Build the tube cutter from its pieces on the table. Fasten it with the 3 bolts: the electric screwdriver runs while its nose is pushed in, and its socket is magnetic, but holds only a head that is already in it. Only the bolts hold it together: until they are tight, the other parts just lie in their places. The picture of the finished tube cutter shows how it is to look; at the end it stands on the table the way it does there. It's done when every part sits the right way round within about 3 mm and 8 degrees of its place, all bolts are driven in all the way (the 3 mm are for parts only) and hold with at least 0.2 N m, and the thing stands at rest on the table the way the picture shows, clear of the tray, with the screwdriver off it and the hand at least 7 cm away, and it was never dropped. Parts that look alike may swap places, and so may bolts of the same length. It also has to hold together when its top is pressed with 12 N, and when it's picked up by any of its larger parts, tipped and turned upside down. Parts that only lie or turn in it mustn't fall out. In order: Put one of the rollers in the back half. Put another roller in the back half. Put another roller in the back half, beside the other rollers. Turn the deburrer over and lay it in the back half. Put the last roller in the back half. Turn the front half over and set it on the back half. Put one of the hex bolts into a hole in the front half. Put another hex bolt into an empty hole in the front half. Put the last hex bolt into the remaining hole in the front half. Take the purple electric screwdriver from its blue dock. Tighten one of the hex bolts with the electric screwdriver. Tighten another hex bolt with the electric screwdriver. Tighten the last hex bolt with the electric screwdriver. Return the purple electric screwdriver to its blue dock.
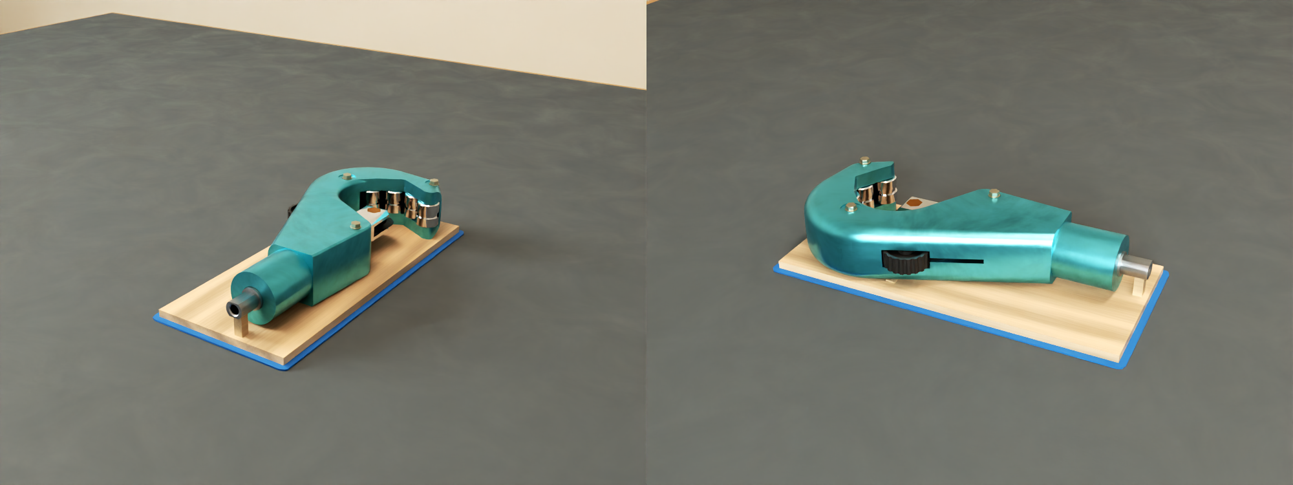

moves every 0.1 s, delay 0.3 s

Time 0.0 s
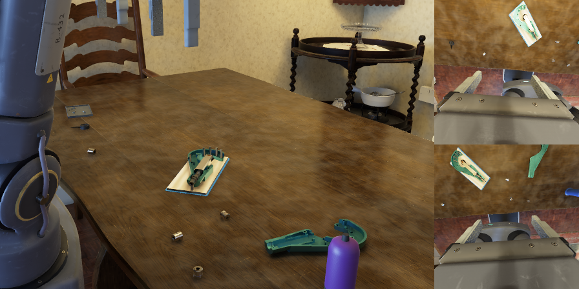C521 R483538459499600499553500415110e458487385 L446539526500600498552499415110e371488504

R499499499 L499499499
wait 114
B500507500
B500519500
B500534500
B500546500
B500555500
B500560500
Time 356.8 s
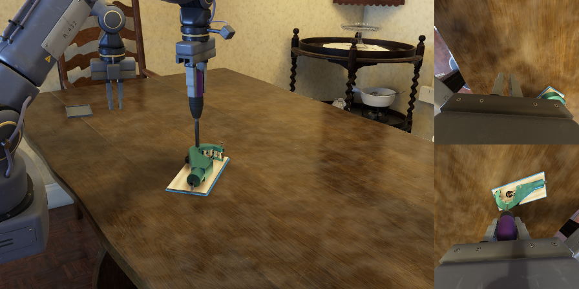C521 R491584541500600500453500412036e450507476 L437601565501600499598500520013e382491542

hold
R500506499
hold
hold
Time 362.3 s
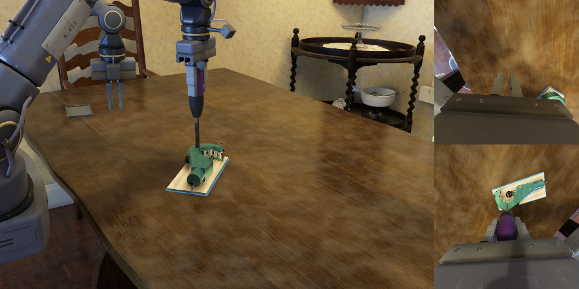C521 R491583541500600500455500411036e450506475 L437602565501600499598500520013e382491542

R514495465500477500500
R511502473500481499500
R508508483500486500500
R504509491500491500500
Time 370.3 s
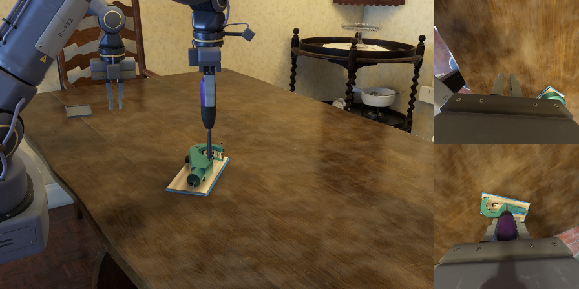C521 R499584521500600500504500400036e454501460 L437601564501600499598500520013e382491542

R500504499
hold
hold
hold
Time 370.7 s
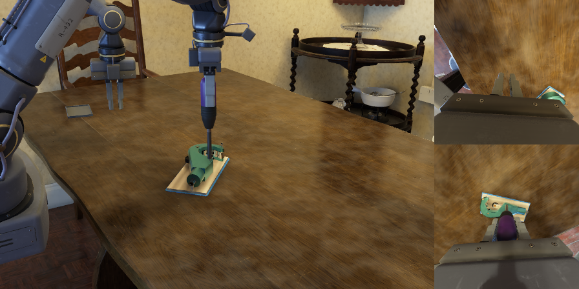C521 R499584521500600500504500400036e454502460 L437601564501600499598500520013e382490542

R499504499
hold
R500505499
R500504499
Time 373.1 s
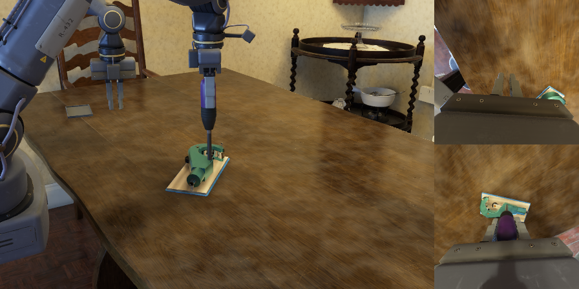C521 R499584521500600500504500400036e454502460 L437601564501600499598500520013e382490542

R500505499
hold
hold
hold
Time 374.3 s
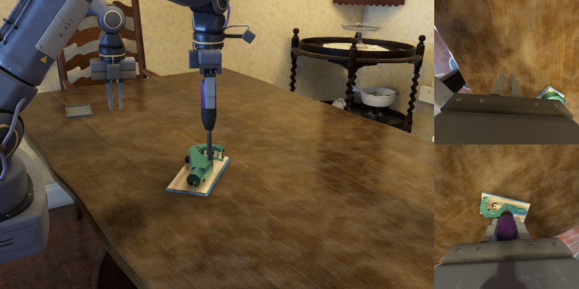C521 R499585521500600500505500400036e454502460 L437601565501600499598500520013e382491542

hold
hold
hold
hold
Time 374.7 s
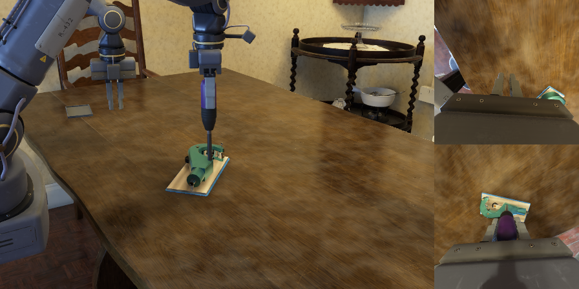C521 R499585521500600500504500400036e451501463 L437601564501600499598500520013e382490542

hold
hold
hold
hold
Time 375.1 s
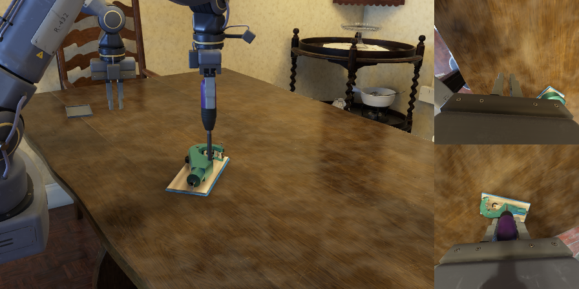C521 R499585521500600500504500400036e451501463 L437601565501600499598500520013e382490542

hold
R499505499
hold
hold
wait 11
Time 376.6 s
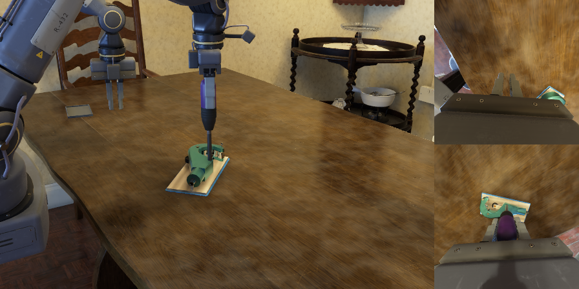C521 R499585521500600500504500400036e451500463 L437601565501600499598500520013e382490542

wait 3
R500503499
R500498499
R500491500500501500500
R501482503500505499500
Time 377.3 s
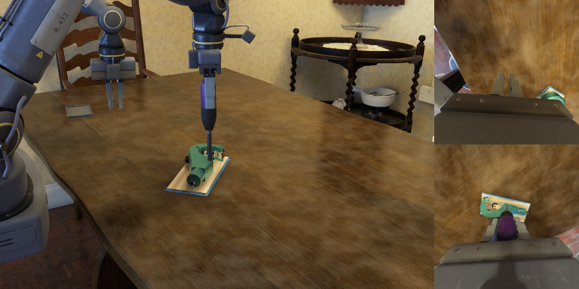C521 R499585521500600500504500400036e451500463 L437601565501600499598500520013e382490542

R504474510500510499500
R509475524500518499500
R513484535500523500500
R515492539500525500500
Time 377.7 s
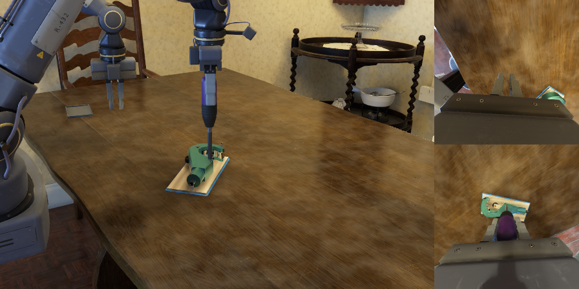C521 R500580522501600500499500400036e450500464 L437601565501600499598500520013e382490542

R513498533500522499500
R510504525501518499500
R506509516501512499500
R503509506500507500500
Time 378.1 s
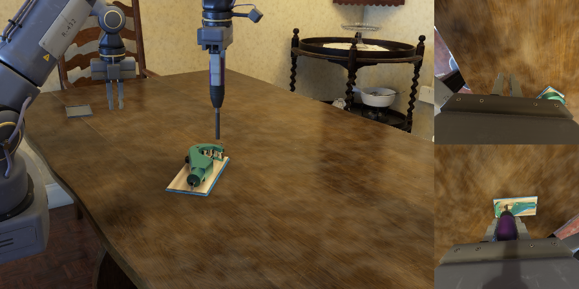C521 R505574536500600499467499405036e453511479 L437601565501600499598500520013e382490542

R500507501
hold
hold
hold
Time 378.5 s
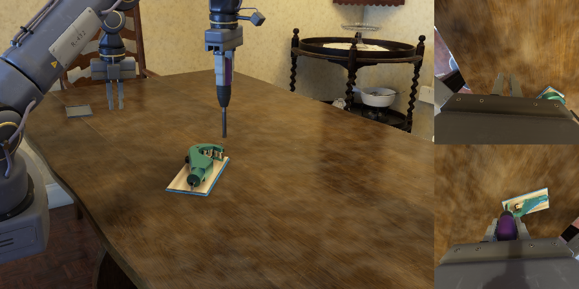C521 R508578542500600499453499412036e455516483 L437601565501600499598500520013e382490542

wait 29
R499499499501500500500
R498501500
R497501500
R496501501
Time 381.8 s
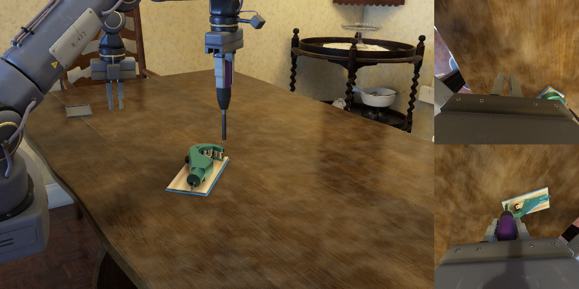C521 R508579542500600499453499412036e455516483 L437601565501600499598500520013e382490542

R497501501
R497501501501500499500
R497502500
R498502499
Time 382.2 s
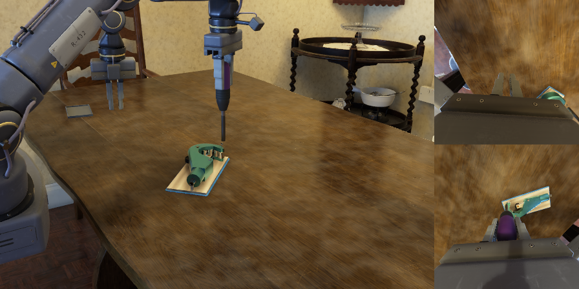C521 R507580542501600500453500412036e454516483 L437601565501600499598500520013e382490542

R499504499
R500504500
R499498499
hold
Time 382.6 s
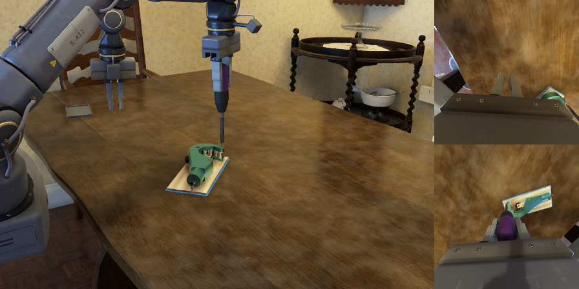C521 R506581543501600501453501412036e454515483 L437601565501600499598500520013e382490542

hold
hold
hold
hold
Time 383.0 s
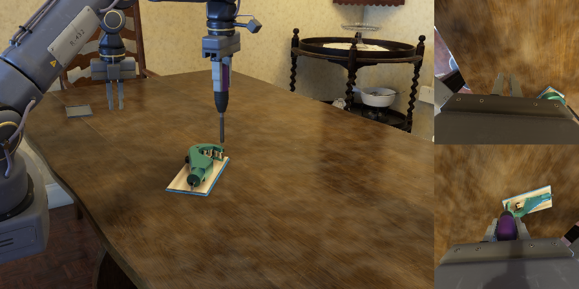C521 R506581543501600501453501412036e454515483 L437602565501600499598500520013e382490542

hold
hold
hold
R500501499
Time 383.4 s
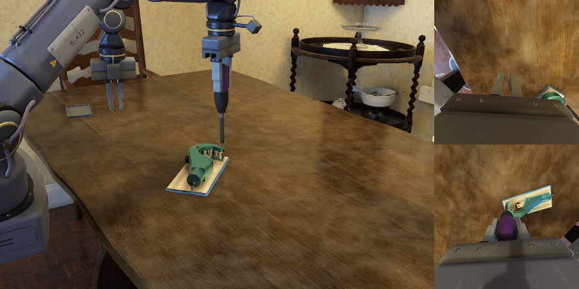C521 R506581543501600501453501412036e454515483 L437601565501600499598500520013e382490542

R500504499
R500506499
R500506499
hold
hold
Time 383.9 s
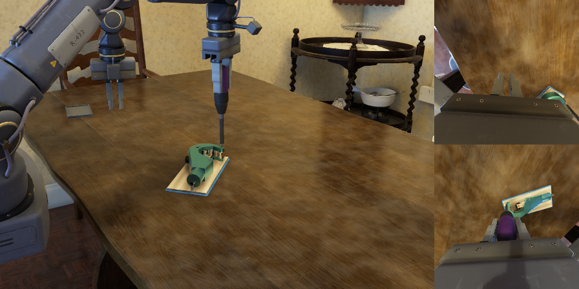C521 R506582543501600501453501412036e454515483 L437601565501600499598500520013e382490542

R501504499
hold
R500505499
hold
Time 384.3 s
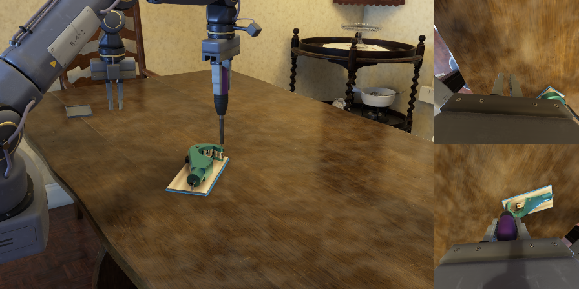C521 R506583543501600501453501412036e454515483 L437601565501600499598500520013e382490542

hold
hold
hold
R501505499
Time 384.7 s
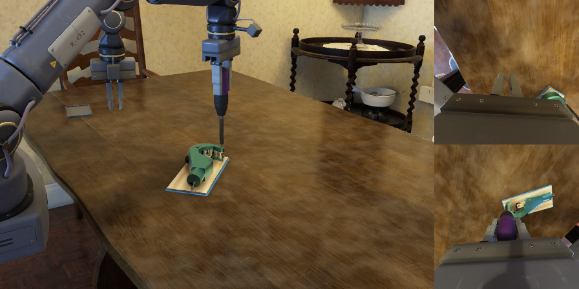C521 R506583543501600501453501412036e454516483 L437601565501600499598500520013e382490542

hold
hold
hold
hold
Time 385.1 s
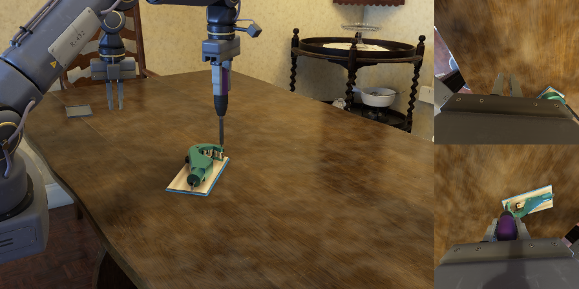C521 R506583543500600501453501412036e454516483 L437601565501600499598500520013e382490542

hold
hold
hold
R500505499
